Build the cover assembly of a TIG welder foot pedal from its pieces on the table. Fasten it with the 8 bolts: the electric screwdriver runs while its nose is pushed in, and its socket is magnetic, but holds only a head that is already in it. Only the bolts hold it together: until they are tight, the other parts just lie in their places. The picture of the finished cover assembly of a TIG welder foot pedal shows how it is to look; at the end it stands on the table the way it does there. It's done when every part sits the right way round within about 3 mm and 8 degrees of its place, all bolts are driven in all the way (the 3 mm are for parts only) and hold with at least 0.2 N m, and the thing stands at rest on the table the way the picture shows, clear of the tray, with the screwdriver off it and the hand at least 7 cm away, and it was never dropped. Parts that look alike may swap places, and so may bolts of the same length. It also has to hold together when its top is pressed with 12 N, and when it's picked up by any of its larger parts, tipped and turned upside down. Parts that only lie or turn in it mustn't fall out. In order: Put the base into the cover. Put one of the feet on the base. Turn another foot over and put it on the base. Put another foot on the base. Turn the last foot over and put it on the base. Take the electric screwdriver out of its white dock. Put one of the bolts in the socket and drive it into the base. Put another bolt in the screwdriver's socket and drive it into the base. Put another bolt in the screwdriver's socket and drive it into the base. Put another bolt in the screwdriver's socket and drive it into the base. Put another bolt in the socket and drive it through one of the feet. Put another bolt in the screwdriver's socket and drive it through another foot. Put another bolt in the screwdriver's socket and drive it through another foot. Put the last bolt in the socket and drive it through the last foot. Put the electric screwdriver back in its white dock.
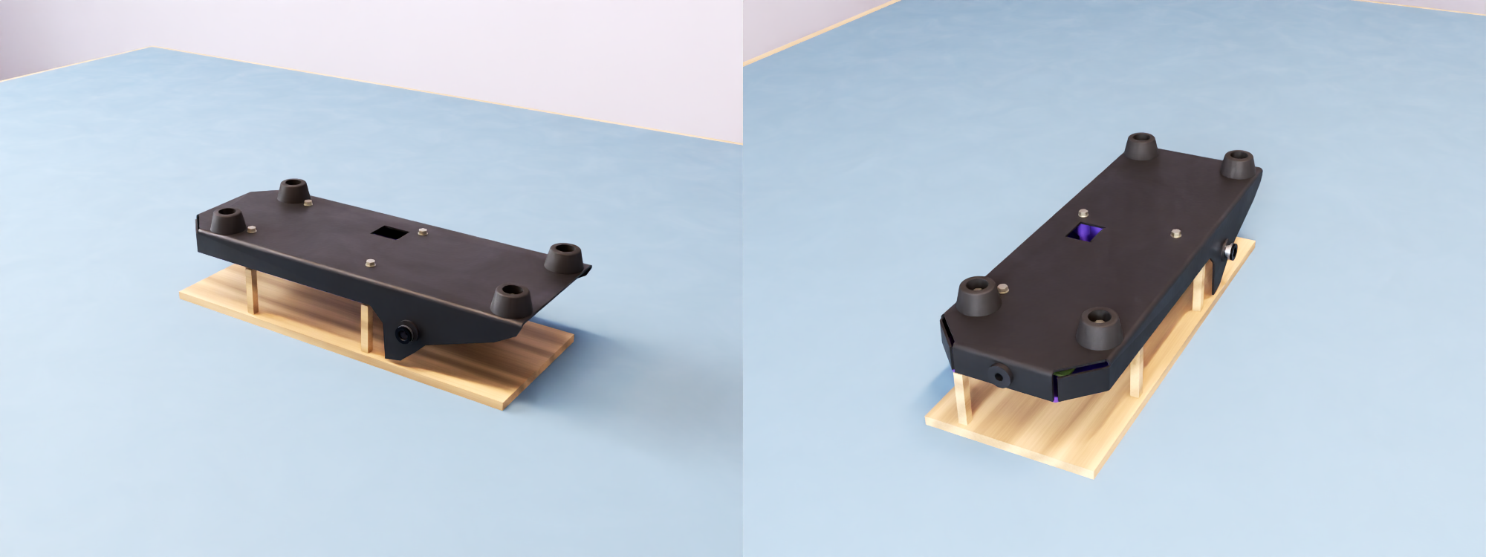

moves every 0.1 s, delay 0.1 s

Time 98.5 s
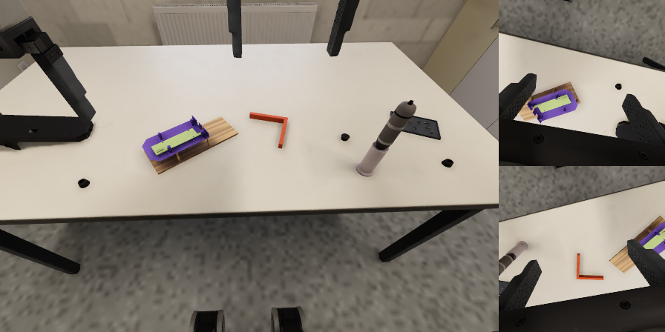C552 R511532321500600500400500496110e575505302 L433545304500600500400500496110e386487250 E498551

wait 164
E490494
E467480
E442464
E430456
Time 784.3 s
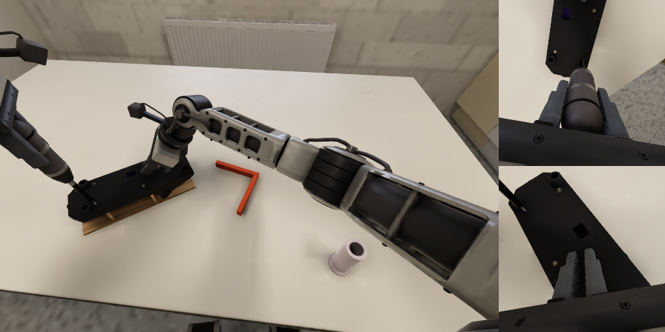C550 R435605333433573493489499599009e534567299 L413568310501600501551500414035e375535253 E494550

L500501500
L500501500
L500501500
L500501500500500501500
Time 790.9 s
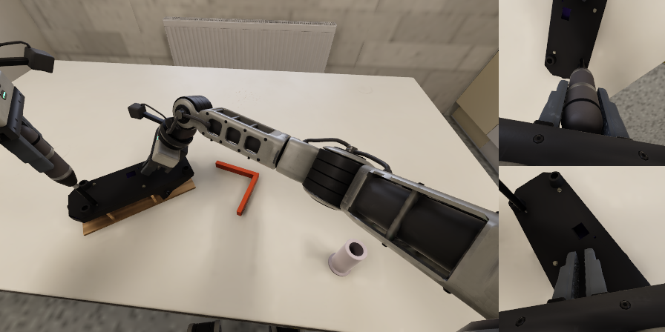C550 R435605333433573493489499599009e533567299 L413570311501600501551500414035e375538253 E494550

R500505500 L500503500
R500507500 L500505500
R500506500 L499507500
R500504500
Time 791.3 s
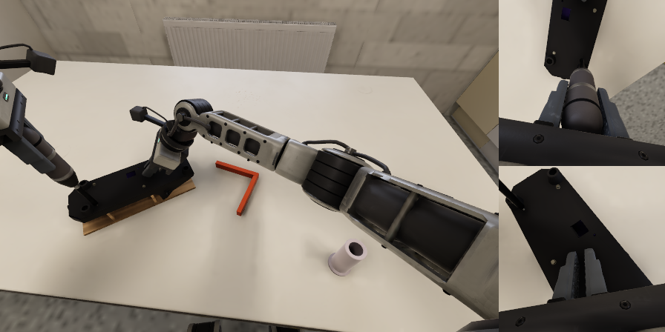C550 R435607333432573493488499599009e533568299 L413572311501600501551500414035e375538253 E494550

hold
hold
hold
hold
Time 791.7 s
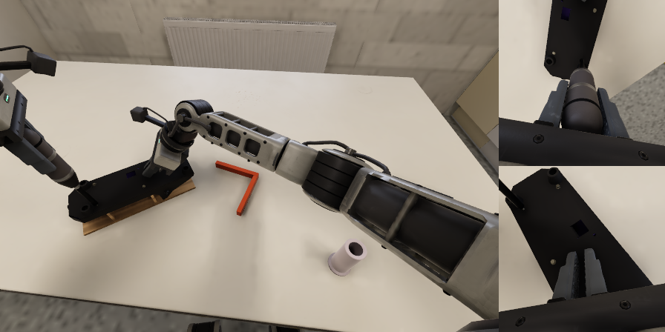C550 R435607334432573493488499599009e533568299 L413572311501600501551500414035e375538253 E494550

R500505500 L500505500
R500506500
R500507500
R500508500 L499505500
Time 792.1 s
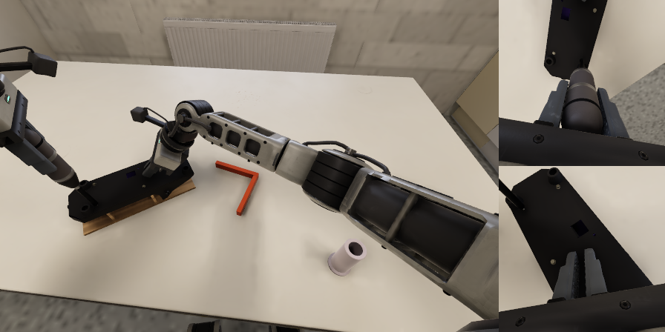C550 R435607334432573493488499599009e533568299 L413572311501600501551501414035e375538253 E494550

L499506500
hold
hold
R500509500
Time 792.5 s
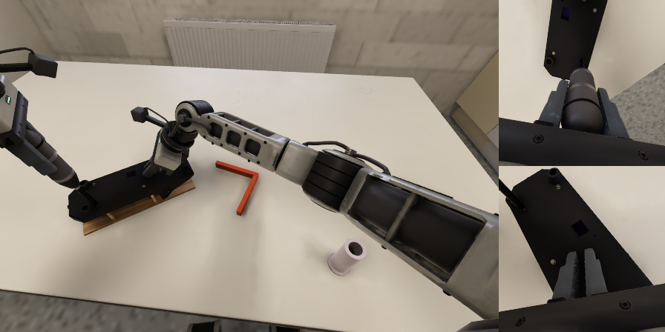C550 R435607334432573493488499599009e533568299 L413572311501600501551501414035e375538253 E494550

L499506501
hold
hold
hold
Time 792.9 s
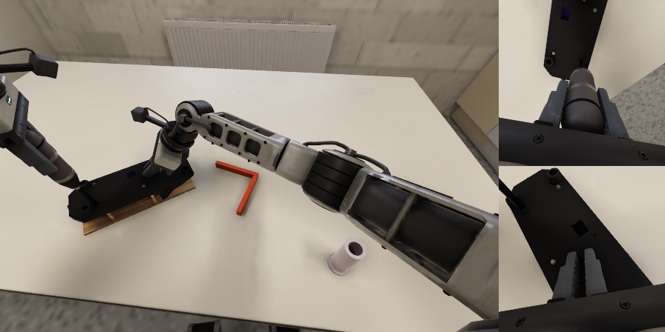C550 R435607334432573493488499599009e533568299 L413572311501600501551500414035e375539253 E494550

L499506500
hold
hold
hold
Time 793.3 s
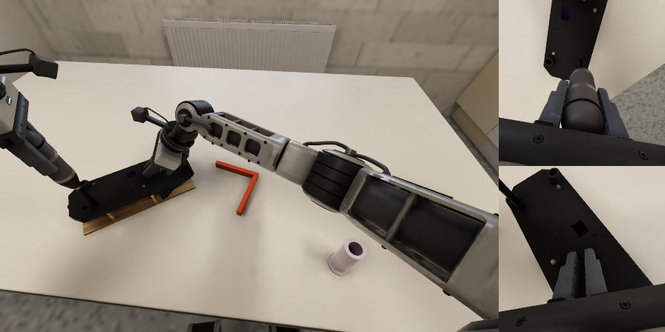C550 R435607334432573493488499599009e533568299 L413572311501600501551501414035e374539253 E494550

hold
L499506501
hold
hold
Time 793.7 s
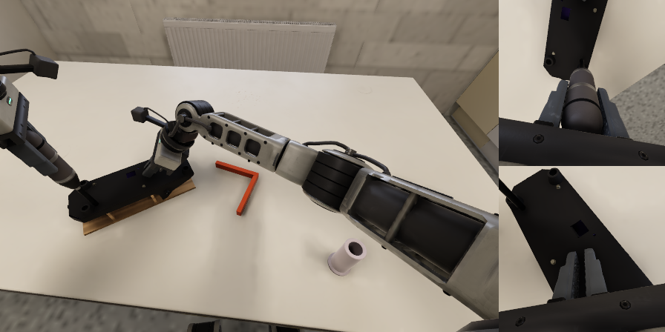C550 R435607334432573493488499599009e533568299 L413573311501600501551500414035e375539253 E494550

hold
L499506500
hold
hold
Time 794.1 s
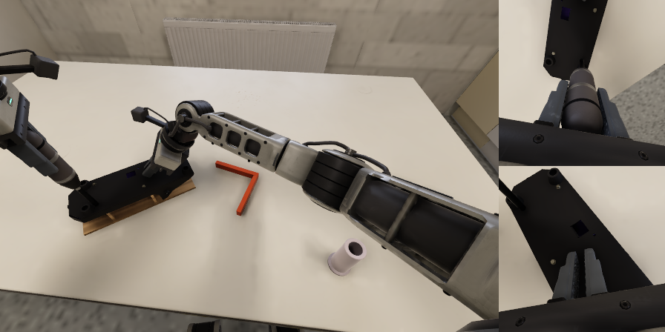C550 R435607334432573493488499599009e533568299 L413573311501600501551501414035e374539253 E494550

hold
hold
L499506501
hold
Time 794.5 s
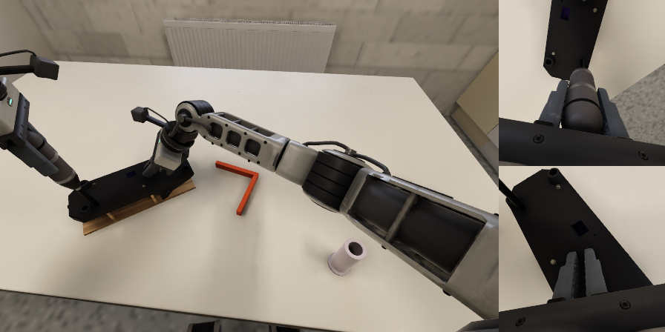C550 R435607334432573493488499599009e533568299 L413573311501600501551500414035e374539253 E494550

hold
L499506500
hold
hold
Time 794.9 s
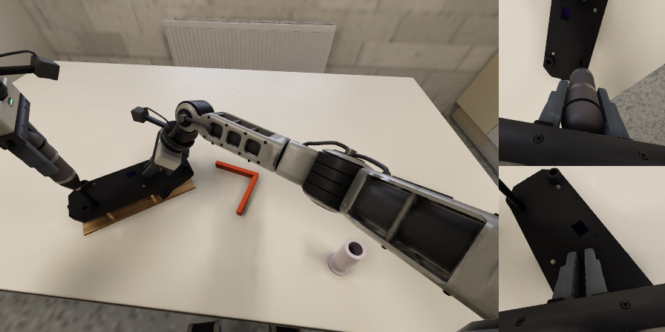C550 R435607334432573493488499599009e533568299 L413573311501600501552500415035e374539253 E494550

hold
hold
hold
hold
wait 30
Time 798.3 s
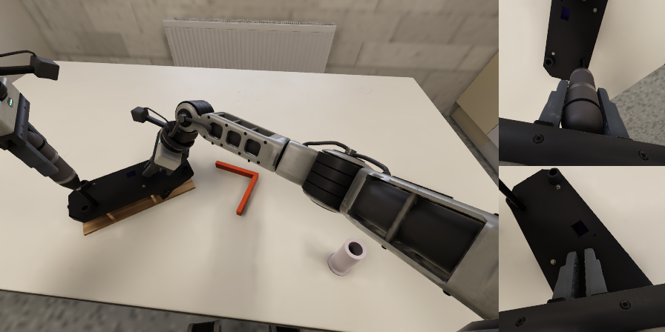C550 R435607334432573493488499599009e533568299 L413573311501600501551501414035e374539252 E494550

hold
hold
hold
hold
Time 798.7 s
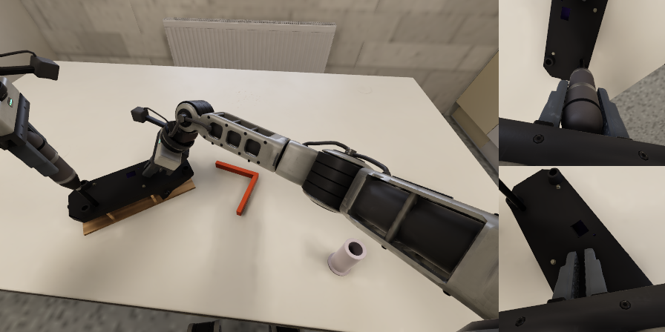C550 R435607334432573493488499599009e533568299 L413573311501600501551501414035e374539252 E494550

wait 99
L499504500
L499500500
L499497500
R500509500 L500494500
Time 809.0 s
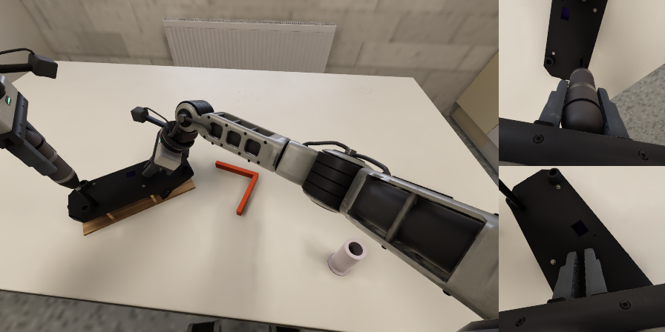C550 R435607334432573493488499599009e533568299 L413572311501600501551501414035e375538252 E494550

L500491500
L500486500
R503503500 L499485501500498499500e500492501
R506495501e508497506 L498485502500494497500
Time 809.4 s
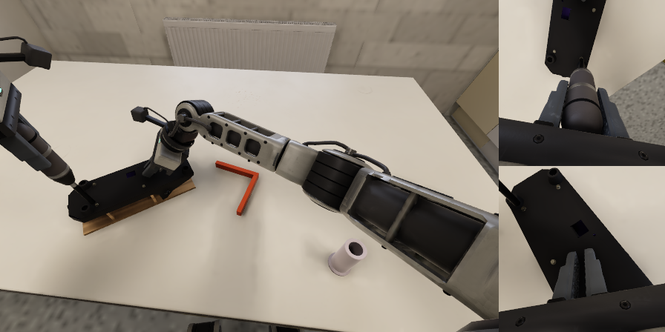C550 R436608333432573492488500599009e534569298 L413567310501600501553500415035e375538253 E494550

R514488501501500497500 L500484501500488495500e499493499
R521484500501499495500e519496510 L504483501500483494500
R532486499502499494500 L508483502500480493500e499493500
R543494498501499493500 L512488503499479492500
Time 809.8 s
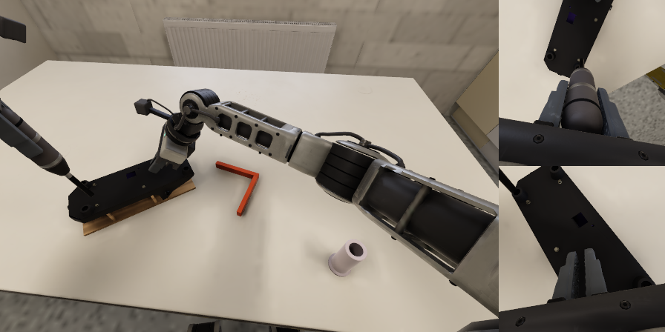C550 R445602333437577493488498599009e542566302 L414560311509600502570495429035e375534254 E494550

R550495498501499493500 L515488505499479491500
R552497497501499493500 L518491504498479491500
R553499497501499493500 L519492504497479491500
R553500497501498494500 L520493505496479491500
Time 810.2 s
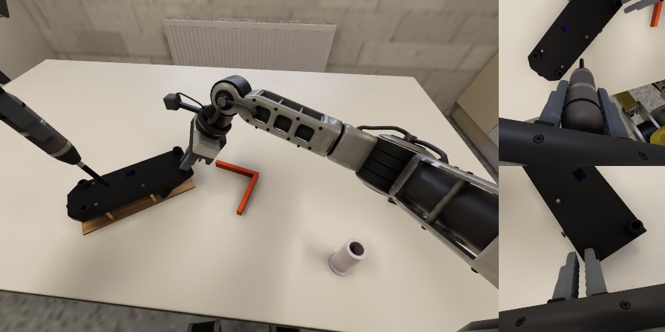C550 R466600333445583495487497599009e560565304 L421556313521598503587482454035e376534255 E494550

R553501496501498494500 L521495506496480491500
R553502496501499494500 L522496505495480491500
R553502497500499494500 L522498504494480491500
R554502497500499494500 L522498505494480491500
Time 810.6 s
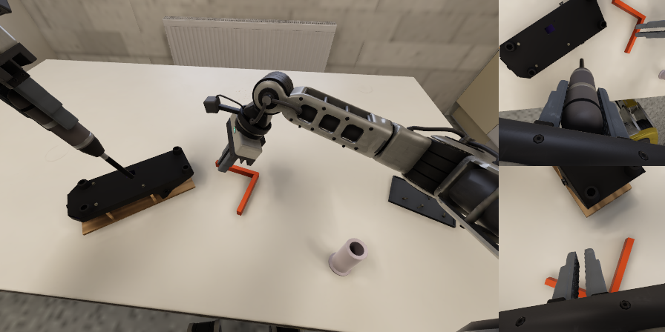C550 R489600331453588495485497599009e578564301 L431555315533594504593468484035e377535258 E494550

R553502497501499494500 L523500505493480491500
R553503496501499494500 L523501505493480491500
R553504496501499494500 L523503505492481491500
R552504496500499494500 L522503505491481491500
